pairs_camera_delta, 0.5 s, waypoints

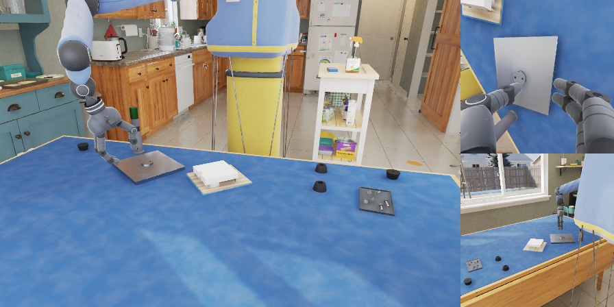R -384 -6 1167, 29 77 57, -71 57 -40, 60, tips 0 -42 176, 15 40 178, -15 40 178. Base. Camera 522, 0 -93 -38

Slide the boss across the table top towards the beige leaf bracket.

position x=+7 y=+50 z=+26 grip=+1 thumb thumb_x=+0 thumb_y=-1 thumb_z=+0 index index_x=+0 index_y=+0 index_z=+0 middle middle_x=+0 middle_y=+0 middle_z=+0 | base forward=+0 left=+0 turn_left=+0.0
